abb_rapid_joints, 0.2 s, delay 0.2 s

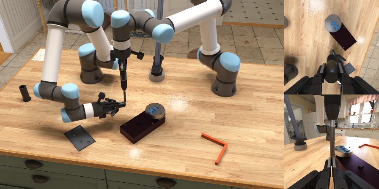R joints -8 29 113 60 38 6, 411 -140 108, -50 86 -8, 86 50 0, 2. L joints 45 18 76 94 90 -35, 401 -117 299, 0 0 -100, 98 17 0, 30. Camera 1408 142 1025, -76 -13 -64, -16 99 -1
T_ROB_R: MoveAbsJ [-7.6,28.9,113.3,59.6,38.1,5.9], vmax, fine, tool0;
T_ROB_R: g_MoveTo 1.9;
T_ROB_L: MoveAbsJ [45.4,18.0,76.1,94.1,89.8,-34.6], vmax, fine, tool0;
T_ROB_L: g_MoveTo 30.1;

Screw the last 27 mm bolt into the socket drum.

T_ROB_R: g_MoveTo 0.3;
T_ROB_L: MoveAbsJ [45.5,18.0,76.2,94.3,89.8,-32.0], vmax, fine, tool0;
T_ROB_L: g_MoveTo 0.0;
